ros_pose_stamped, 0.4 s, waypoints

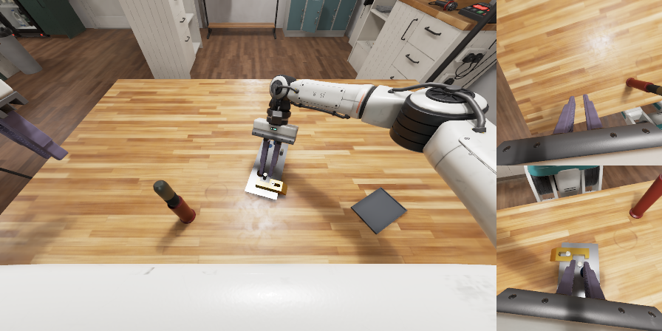R 449 -62 48, -47 13 -87, 38 92 -6, 20. L 380 442 232, 0 0 -100, -14 -99 0, 20. Base. Head 0 55. Camera 142 0 521, 57 0 -82, 0 -100 0
right_pose: {position: {x: 0.4486, y: -0.0624, z: 0.0478}, orientation: {x: -0.197, y: -0.948, z: -0.018, w: 0.250}}
right_gripper: {position: 0.0197}
left_pose: {position: {x: 0.3804, y: 0.4419, z: 0.2321}, orientation: {x: 0.997, y: -0.071, z: -0.001, w: 0.001}}
left_gripper: {position: 0.0203}
base: {forward: 0.0000, left: 0.0000, turn_left: 0.000}
head: {pan: 0.000, tilt: 0.960}

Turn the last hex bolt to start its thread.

right_pose: {position: {x: 0.4428, y: -0.0582, z: 0.0501}, orientation: {x: -0.088, y: -0.993, z: 0.004, w: 0.073}}
base: {forward: -0.0002, left: 0.0000, turn_left: 0.000}
